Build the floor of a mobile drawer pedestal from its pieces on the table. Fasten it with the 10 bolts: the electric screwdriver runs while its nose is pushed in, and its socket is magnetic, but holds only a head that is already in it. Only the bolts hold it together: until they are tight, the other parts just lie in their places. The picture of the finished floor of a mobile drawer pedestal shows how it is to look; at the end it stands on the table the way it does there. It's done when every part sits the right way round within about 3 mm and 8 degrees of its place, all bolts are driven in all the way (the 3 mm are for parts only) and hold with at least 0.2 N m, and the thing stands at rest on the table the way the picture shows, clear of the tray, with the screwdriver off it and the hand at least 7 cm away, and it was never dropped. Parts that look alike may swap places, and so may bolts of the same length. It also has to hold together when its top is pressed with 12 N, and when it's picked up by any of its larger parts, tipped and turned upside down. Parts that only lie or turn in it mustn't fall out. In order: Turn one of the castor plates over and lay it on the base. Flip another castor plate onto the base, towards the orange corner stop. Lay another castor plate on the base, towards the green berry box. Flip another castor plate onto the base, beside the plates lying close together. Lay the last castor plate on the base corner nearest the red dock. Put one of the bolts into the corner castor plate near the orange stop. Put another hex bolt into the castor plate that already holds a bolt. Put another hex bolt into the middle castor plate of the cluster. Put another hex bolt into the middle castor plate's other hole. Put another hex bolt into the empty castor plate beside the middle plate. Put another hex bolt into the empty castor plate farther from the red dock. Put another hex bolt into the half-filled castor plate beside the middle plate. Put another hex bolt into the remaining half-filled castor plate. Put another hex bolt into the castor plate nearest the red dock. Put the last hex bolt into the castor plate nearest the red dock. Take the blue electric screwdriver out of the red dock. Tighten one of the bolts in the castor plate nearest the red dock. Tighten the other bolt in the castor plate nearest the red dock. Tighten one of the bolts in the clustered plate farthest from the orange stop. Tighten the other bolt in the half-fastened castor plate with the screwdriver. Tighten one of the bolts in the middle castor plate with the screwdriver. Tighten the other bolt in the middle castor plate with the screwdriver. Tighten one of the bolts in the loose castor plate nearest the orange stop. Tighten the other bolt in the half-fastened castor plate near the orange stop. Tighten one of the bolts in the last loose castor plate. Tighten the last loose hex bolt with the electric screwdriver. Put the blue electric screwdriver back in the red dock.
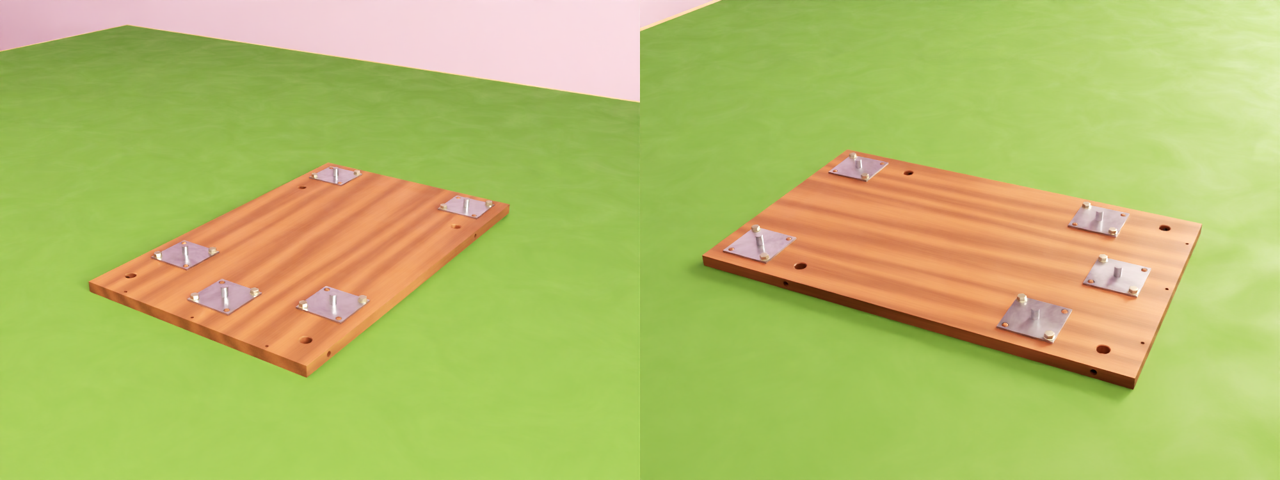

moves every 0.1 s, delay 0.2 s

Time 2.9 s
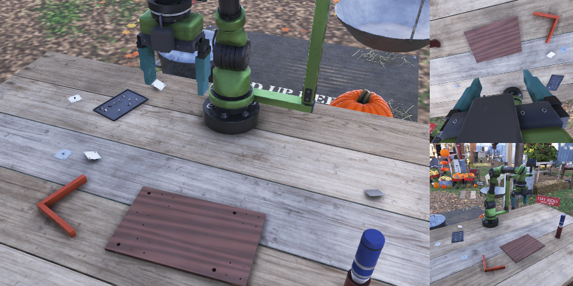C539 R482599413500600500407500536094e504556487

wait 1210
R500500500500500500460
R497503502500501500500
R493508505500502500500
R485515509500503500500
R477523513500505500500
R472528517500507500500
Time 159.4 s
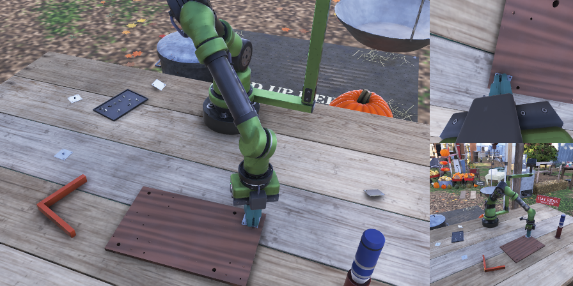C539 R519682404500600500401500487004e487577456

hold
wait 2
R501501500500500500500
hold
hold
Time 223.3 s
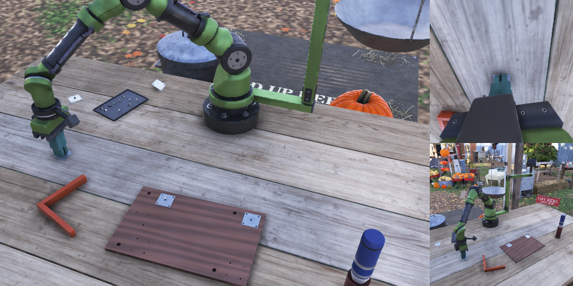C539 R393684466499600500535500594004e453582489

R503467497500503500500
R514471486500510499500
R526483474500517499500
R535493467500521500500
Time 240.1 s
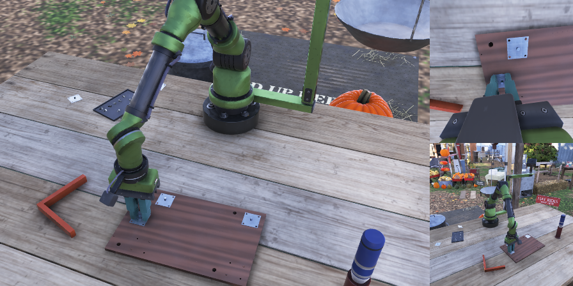C539 R456682408500600500598500479018e491574457

R499478528500510500500
R496487542500514500500
R494494549500517500500
R493497551501518500500
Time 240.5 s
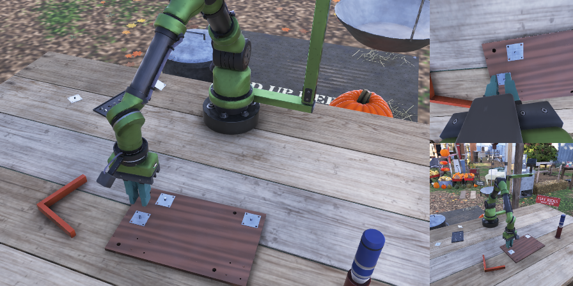C539 R456673415500600499596500471018e493568464

R494498551501518500500
R495499552500517500500
R496499551500517500500
R495499549501517500500
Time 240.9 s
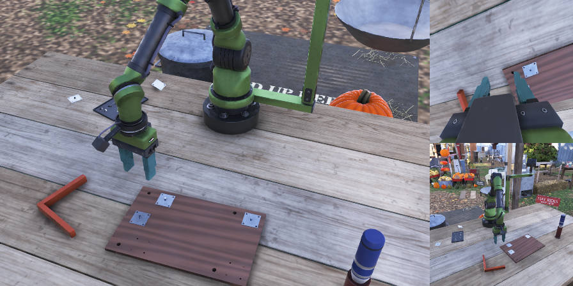C539 R453671436500600500585500448054e495561476

R496500548501518499500
R497501550500517499500
R497501550500517500500
R497501549501517500500
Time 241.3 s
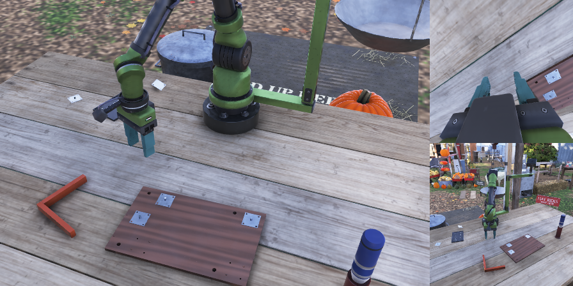C539 R451671457500600500569500428054e497557486

R497501550501517500500
R496501552501517500500
R496500552501517500500
R497498551501517500500
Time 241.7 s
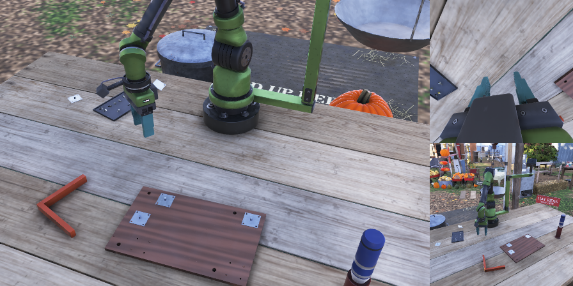C539 R450672479500600499549499413054e498555495

R497498550501517500500
R496500549500517500500
R496501548500517500500
R496499548501517500500
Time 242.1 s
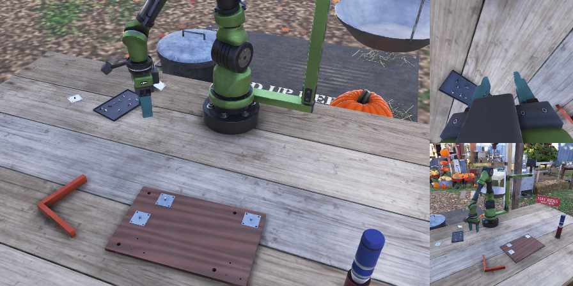C539 R449671501500600500526500403054e499554501

R496498549501517500500
R496499551501517500500
R497499552501517500500e478505503
R497499551501517500500
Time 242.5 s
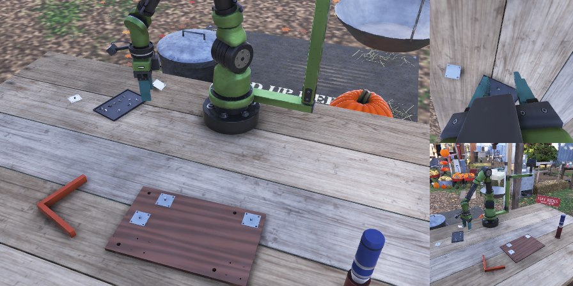C539 R447671521500600499500499400054e495555502

R497499549501517500500
R497501547500516500500
R498506537500512500500e467514503
R499513524501508500500e468516499
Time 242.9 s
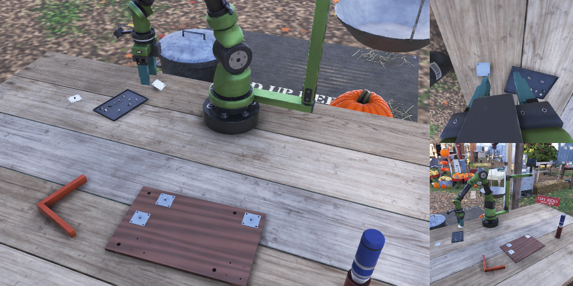C539 R446670543500600500475500403054e484558504

R499514512501504500500
R500512505e485509498
R500507501
hold
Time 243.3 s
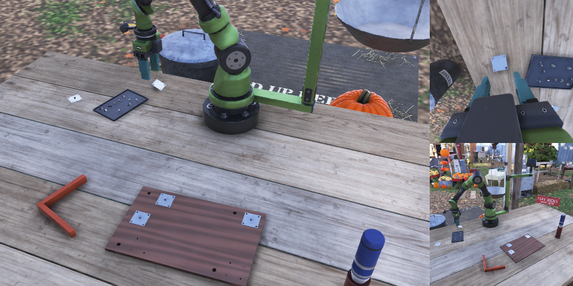C539 R445675554500600500462500407054e472563505

hold
hold
hold
hold
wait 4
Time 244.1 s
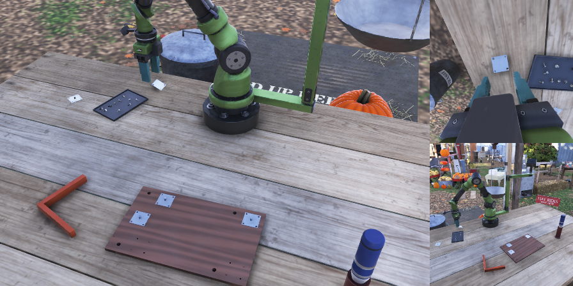C539 R445676555500600500462500407054e470565504

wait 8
R500503500
R501508499e493504499
R502511499500499500500
R501511498e490507498
R500509498500499500500
R500505499
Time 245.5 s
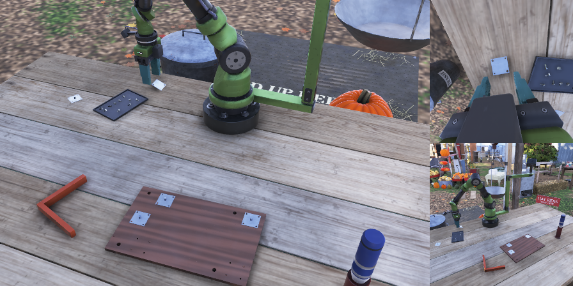C539 R446679554500600500463500407054e468566504

hold
hold
R500500500500500500497
R500500500500500500509
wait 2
R500500500500500500497
R500500500500500500496
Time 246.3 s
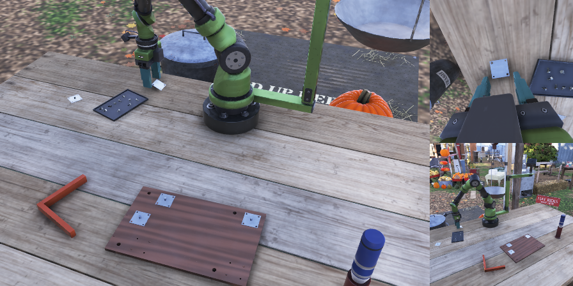C539 R446682554500600500464500407053e465568504

R500500500500500500509
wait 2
R500500500500500500497
R500500500500500500497
hold
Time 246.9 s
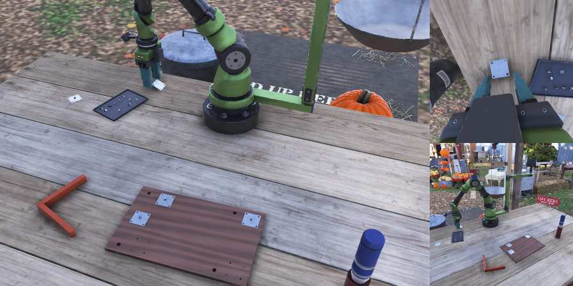C539 R446682554500600500464500407052e465568504

R500500500500500500497
hold
R500500500500500500497
hold
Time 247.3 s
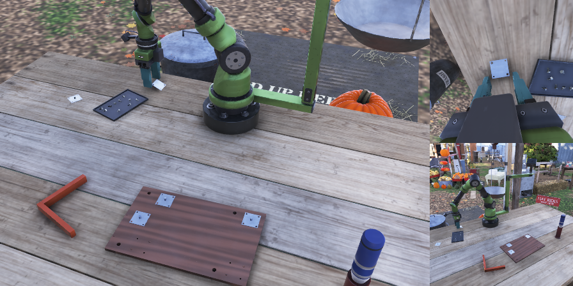C539 R446682554500600500464500407049e465568504

hold
R500500500500500500497
hold
hold
R500500500500500500496
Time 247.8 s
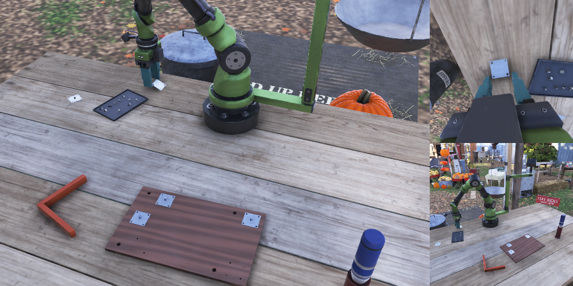C539 R446682554500600500464500407046e465568504

hold
R500500500500500500497
hold
R500500500500500500497
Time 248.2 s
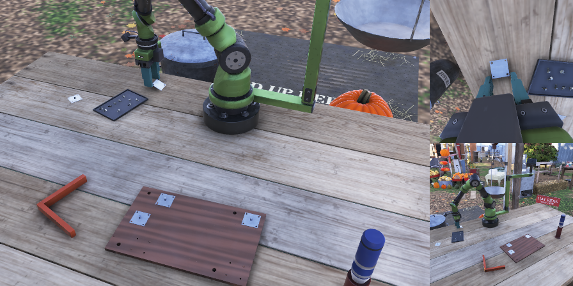C539 R446682554500600500464500407041e465568504

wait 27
R500497500
R501492499e504498493
R501483496500498501500
R501474491500493501500
